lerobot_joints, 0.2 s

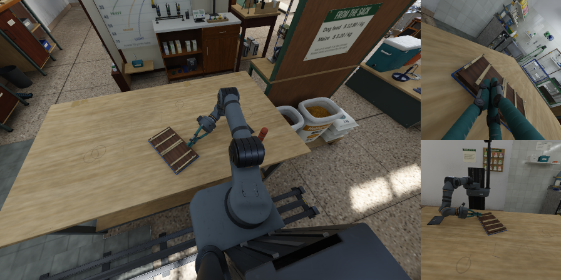R joints 17 -9 81 75 15 107 -105, 480 142 57, -48 83 -29, -14 25 96, 4. Torso joints 716. Base. Camera 8 148 778, 54 -16 -83, -29 -96 0
{"j1.pos": 17.2, "j2.pos": -9.4, "j3.pos": 81.2, "j4.pos": 75.0, "j5.pos": 15.1, "j6.pos": 107.1, "j7.pos": -105.4, "grip.pos": 3, "t1.pos": 715.7, "forward.pos": 0.0, "left.pos": 0.0, "turn_left.pos": 0.0}

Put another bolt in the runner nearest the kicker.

{"j1.pos": 17.2, "j2.pos": -9.5, "j3.pos": 80.6, "j4.pos": 78.0, "j5.pos": 16.4, "j6.pos": 104.8, "j7.pos": -106.1, "grip.pos": 0, "t1.pos": 715.7, "forward.pos": 0.0, "left.pos": 0.0, "turn_left.pos": 0.0}
